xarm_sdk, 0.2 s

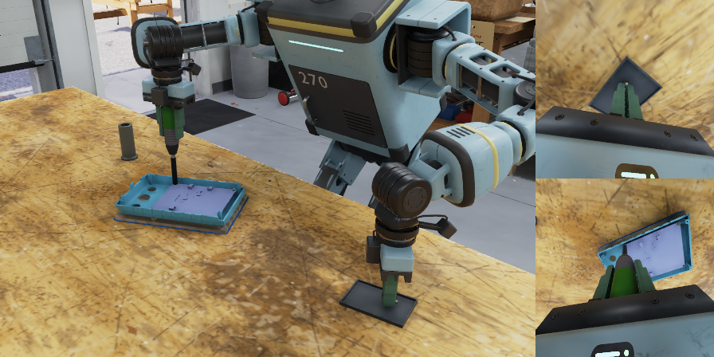R 505 -148 163, 1 -1 -100, -35 94 -2, 34. L 499 460 16, 0 0 -100, 78 62 0, 3. Base. Camera 1156 832 597, -63 -64 -44, -71 70 -1
right.set_servo_cartesian([505.2, -148.1, 162.6, -179.0, 0.4, -159.3])
right.set_gripper_position(260)
left.set_servo_cartesian([498.5, 459.7, 15.6, -179.8, 0.2, 128.4])
left.set_gripper_position(22)
base.move(0.0, 0.0, 0.0)

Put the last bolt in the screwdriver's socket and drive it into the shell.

right.set_servo_cartesian([505.5, -150.3, 156.3, -180.1, 0.4, -160.2])
right.set_gripper_position(182)
left.set_servo_cartesian([499.3, 459.9, 15.1, -179.8, 0.2, 128.4])
left.set_gripper_position(1)
